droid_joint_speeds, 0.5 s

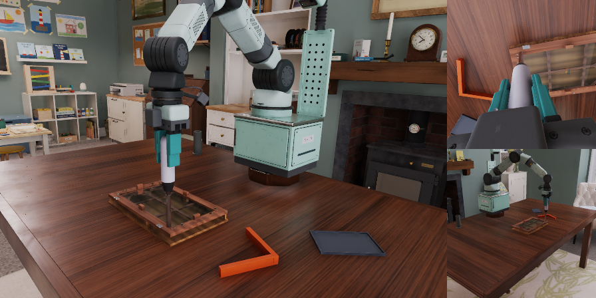R joints -1 49 18 82 -18 51 25, 555 95 198, 0 0 -100, -1 -100 0, 31. Camera 949 649 395, -70 -67 -25, -70 71 3

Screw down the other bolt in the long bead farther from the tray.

[0.00, 0.00, 0.00, 0.00, 0.00, 0.00, 0.00, 1.00]
